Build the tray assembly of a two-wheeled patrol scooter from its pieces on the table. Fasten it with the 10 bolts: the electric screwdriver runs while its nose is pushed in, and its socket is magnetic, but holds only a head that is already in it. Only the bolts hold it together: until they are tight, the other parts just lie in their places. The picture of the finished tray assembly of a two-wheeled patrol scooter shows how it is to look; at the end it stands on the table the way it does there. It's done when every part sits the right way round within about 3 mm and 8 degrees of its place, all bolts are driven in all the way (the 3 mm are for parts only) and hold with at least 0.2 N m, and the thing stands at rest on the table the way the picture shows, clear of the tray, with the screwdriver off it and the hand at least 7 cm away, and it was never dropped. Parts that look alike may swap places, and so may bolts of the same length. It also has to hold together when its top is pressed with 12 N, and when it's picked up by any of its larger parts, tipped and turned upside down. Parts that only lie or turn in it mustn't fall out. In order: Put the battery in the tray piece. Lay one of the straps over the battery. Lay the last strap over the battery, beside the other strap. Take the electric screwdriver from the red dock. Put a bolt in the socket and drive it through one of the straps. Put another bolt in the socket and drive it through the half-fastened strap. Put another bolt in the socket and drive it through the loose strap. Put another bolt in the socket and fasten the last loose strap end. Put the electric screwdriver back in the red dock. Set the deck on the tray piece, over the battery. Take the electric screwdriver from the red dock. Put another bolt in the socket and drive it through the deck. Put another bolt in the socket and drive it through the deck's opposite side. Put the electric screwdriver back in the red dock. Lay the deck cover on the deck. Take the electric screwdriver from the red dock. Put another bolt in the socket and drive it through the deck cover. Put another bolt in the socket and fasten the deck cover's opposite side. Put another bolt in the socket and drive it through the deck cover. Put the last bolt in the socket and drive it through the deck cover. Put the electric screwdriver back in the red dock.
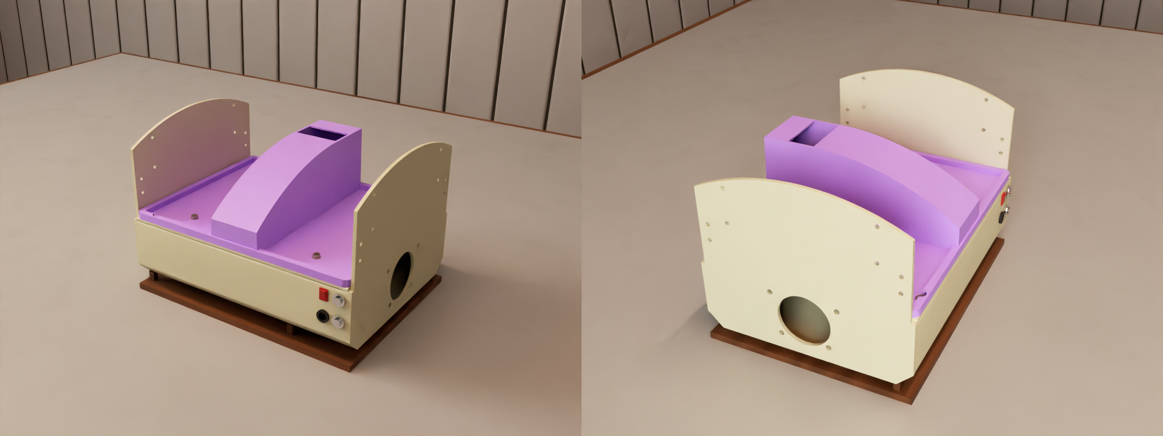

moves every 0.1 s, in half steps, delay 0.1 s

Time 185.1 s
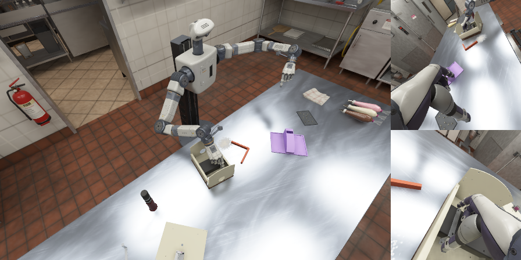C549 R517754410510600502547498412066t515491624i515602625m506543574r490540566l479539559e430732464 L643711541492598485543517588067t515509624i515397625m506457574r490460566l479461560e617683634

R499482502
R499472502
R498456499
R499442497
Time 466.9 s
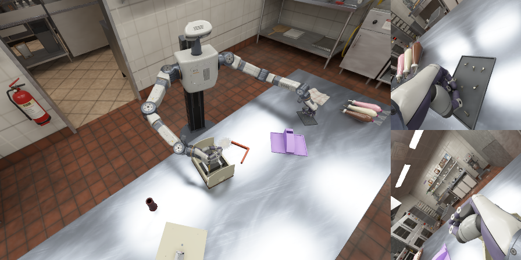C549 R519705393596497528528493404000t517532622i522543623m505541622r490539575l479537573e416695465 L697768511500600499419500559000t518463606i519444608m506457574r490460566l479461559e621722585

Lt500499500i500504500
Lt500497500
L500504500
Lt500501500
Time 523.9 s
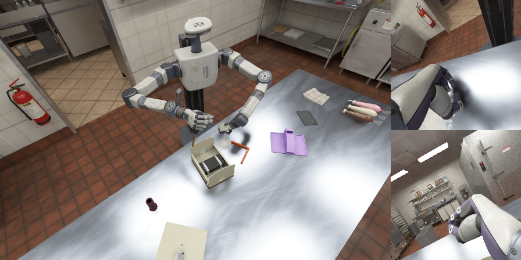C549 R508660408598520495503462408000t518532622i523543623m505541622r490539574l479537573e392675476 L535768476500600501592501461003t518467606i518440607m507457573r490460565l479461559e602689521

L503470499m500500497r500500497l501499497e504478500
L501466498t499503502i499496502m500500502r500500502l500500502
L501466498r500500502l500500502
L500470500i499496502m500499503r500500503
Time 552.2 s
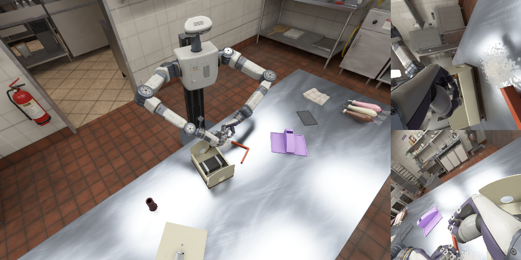C549 R530718427583536542541512410000t517532622i522543623m505541622r490539574l479537573e415665465 L533744443483551416598506483000t517461606i519448608m507457571r490459562l478461557e615700540

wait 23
R502496501500500500500
R504488502501500498500
R509478504503500493500
R517466510509502486500
R525456516512504479500
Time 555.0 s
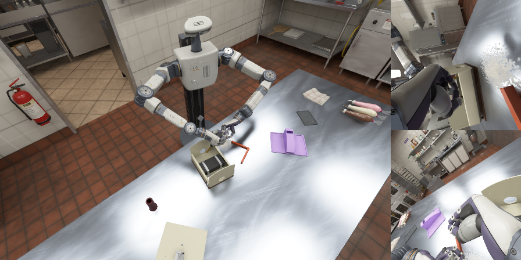C549 R532715428585531543541512410000t517532622i522543623m505541622r490539574l479537573e415665465 L533744443483551416598506483000t517461606i519448608m507457571r490459562l478461557e615700540

R534442518515504474500
R539436516519504469500
R543434516520506467500
R541444517520506467500
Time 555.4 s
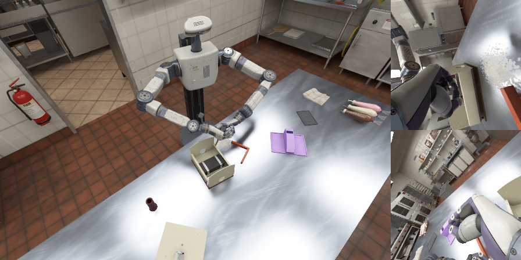C549 R540701431590506543541515410000t517532622i522543623m505541622r490539574l479537573e414674465 L533744443483551416598506483000t517461606i519448608m507457571r490459562l478461557e615700540

R532460517517504473500
R522478515512504479500l501502487
R514494513509504485500
R508506511506502492500
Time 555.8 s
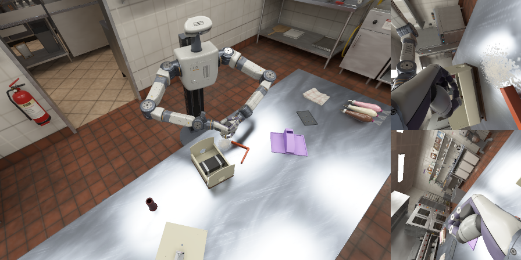C549 R546693434591484539542517411000t517532622i522543623m505541622r490539574l478537573e416691466 L533744443483551416598506483000t517461606i519448608m507457571r490459562l478461557e615700540

R503510508502500496500
R500510504
R500508504
R501504503 L499498502
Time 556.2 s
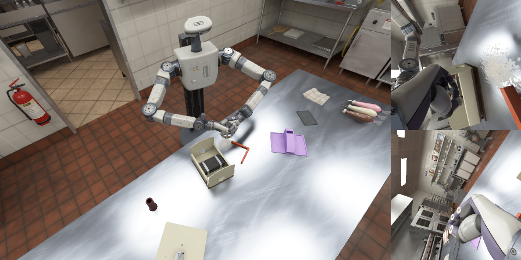C549 R547695436590481539542517411000t517532622i522543623m505541622r490539574l478537573e417699467 L533744443483551416598506483000t517461606i519448608m507457571r490459562l478461557e615700540

hold
Rt501503499
L500500500
hold
hold
L500500500
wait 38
R500498500499502502500
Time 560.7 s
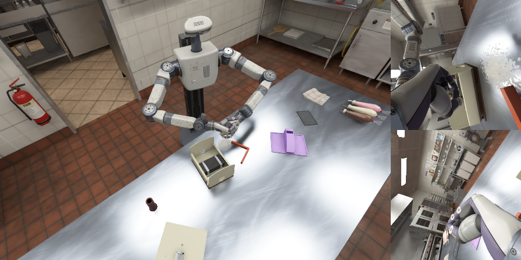C549 R547696436590481539542517411000t517532622i522543623m505541622r490539574l478537573e417699467 L533744443483551416598506483000t517461606i519448608m507457571r490459562l478461557e615700540

R500498500501506503500
R501500503501508503500
R499500502500512504500
R496500498500512504500t501503500e509568528
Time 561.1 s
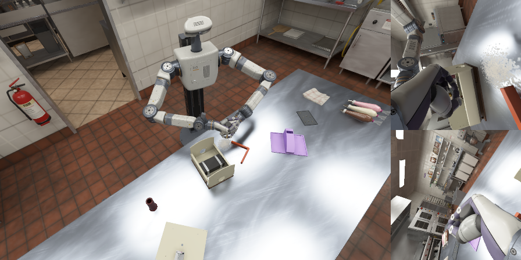C549 R547696436592481535539518410000t517532622i522543623m505541622r490539574l478537573e417705469 L533744443483551416598506483000t517461606i519448608m507457571r490459562l478461557e615700540

R495500496501508503500
hold
R502500501
Rt501504499
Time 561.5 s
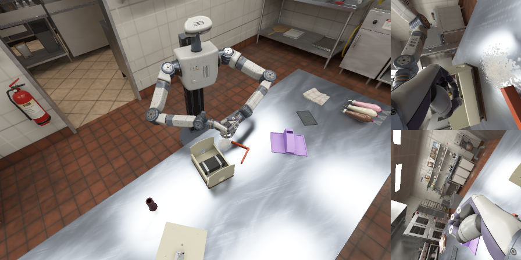C549 R546696435594483530533519407000t517531623i522543623m505541622r490539574l478537573e418714473 L533744443483551416598506483000t517461606i519448608m507457571r490459562l478461557e615700540

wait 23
R499500502
R497500501
R497502501
hold
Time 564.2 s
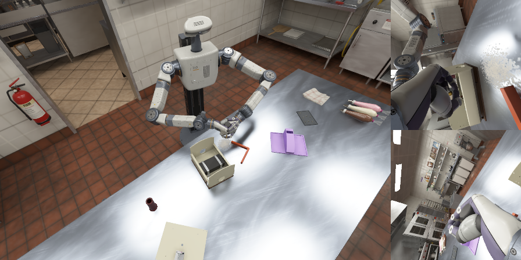C549 R547697435594482530533519407000t518532622i522543623m505541622r490539574l478537573e418715473 L533744443483551416598506483000t517461606i519448608m507457571r490459562l478461557e615700540

hold
hold
R501500503
hold
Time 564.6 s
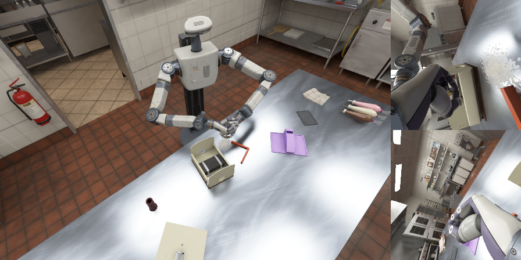C549 R546697435594482530533519407000t518532622i522543623m505541622r490539574l478537573e418715474 L533744443483551416598506483000t517461606i519448608m507457571r490459562l478461557e615700540

R501500503
R502502501
hold
R499502502
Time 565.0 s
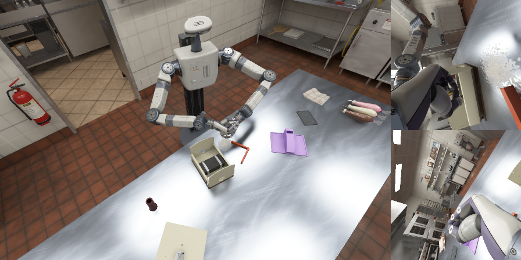C549 R547698435594482530533519407000t518532622i522543623m505541622r490539574l478537573e418715474 L533744443483551416598506483000t517461606i519448608m507457571r490459562l478461557e615700540

hold
R500500500
R502500501
R501500503
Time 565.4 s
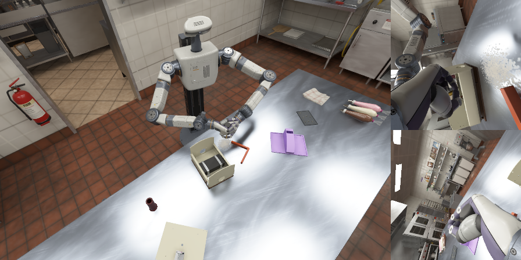C549 R547698436594482530533519407000t518532622i522543623m505541622r490539574l478537573e418716474 L533744443483551416598506483000t517461606i519448608m507457571r490459562l478461557e615700540

R499500502
R500500500
hold
R500498500
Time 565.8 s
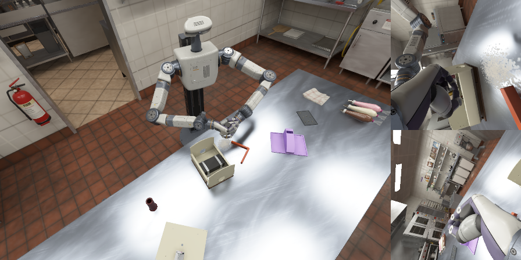C549 R547698436594483530533519407000t518532622i522543623m505541622r490539574l478537573e418716474 L533744443483551416598506483000t518461606i519448608m507457571r490459562l478461557e615700540

hold
L499498502
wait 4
R500498500
R501496498
